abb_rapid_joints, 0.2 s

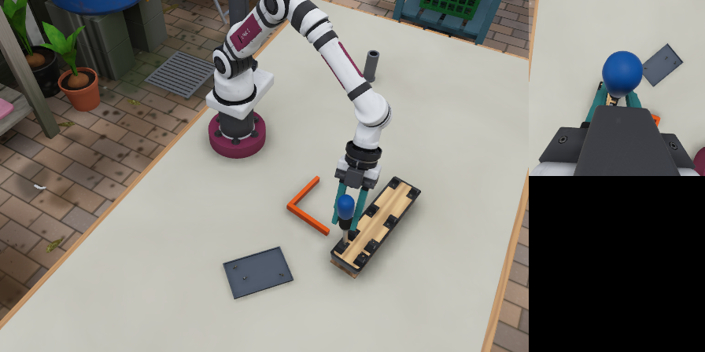R joints 20 31 90 -45 57 70, 429 -251 955, 8 -43 -90, -100 -6 -6, 29. Camera 539 -804 1764, -31 55 -78, 87 49 1
MoveAbsJ [19.8,30.7,90.3,-44.9,57.5,69.5], vmax, fine, tool0;
g_MoveTo 29.0;

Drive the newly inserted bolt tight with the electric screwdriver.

MoveAbsJ [19.7,31.0,90.8,-45.0,56.7,70.4], vmax, fine, tool0;
g_MoveTo 0.1;
